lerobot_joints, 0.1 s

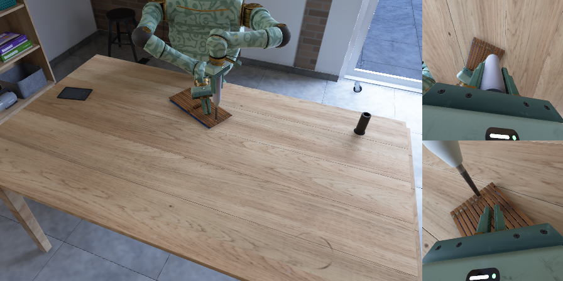R joints 106 0 -123 105 47 -77 -46, 523 89 29, 70 32 -64, 41 -91 0, 9. L joints 112 29 -87 88 137 -120 -18, 561 137 193, 0 0 -100, 88 -47 0, 36. Torso joints 209. Base. Camera 1688 298 948, -72 -12 -68, -17 99 1
{"right_j1.pos": 106.3, "right_j2.pos": -0.1, "right_j3.pos": -123.2, "right_j4.pos": 105.4, "right_j5.pos": 46.8, "right_j6.pos": -76.6, "right_j7.pos": -45.9, "right_grip.pos": 8, "left_j1.pos": 111.8, "left_j2.pos": 29.2, "left_j3.pos": -87.0, "left_j4.pos": 88.5, "left_j5.pos": 137.1, "left_j6.pos": -119.6, "left_j7.pos": -17.9, "left_grip.pos": 33, "t1.pos": 208.6, "forward.pos": 0.0, "left.pos": 0.0, "turn_left.pos": 0.0}

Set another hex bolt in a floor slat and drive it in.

{"right_j1.pos": 106.3, "right_j2.pos": -0.1, "right_j3.pos": -123.2, "right_j4.pos": 105.4, "right_j5.pos": 46.8, "right_j6.pos": -76.7, "right_j7.pos": -45.8, "right_grip.pos": 8, "left_j1.pos": 111.6, "left_j2.pos": 29.3, "left_j3.pos": -87.0, "left_j4.pos": 88.6, "left_j5.pos": 136.9, "left_j6.pos": -119.5, "left_j7.pos": -17.9, "left_grip.pos": 24, "t1.pos": 208.7, "forward.pos": 0.0, "left.pos": -0.1, "turn_left.pos": 0.0}
